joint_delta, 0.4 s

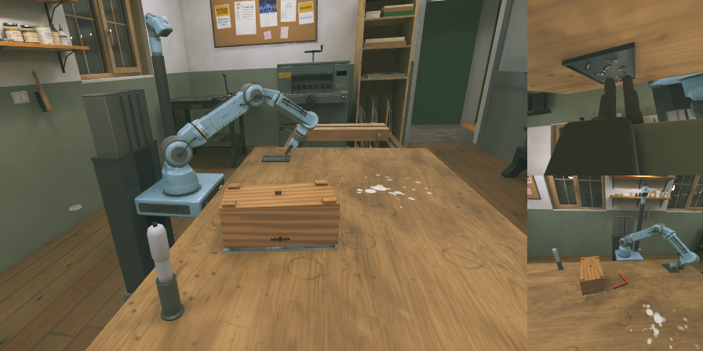R joints -37 56 -3 68 -11 105 -5, 476 379 46, -57 0 -82, 0 -100 0, 10. Torso joints 404. Base. Camera 661 -1092 479, -20 91 -35, 98 19 -5

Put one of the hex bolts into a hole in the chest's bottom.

R510501509504503528495500 B500500500
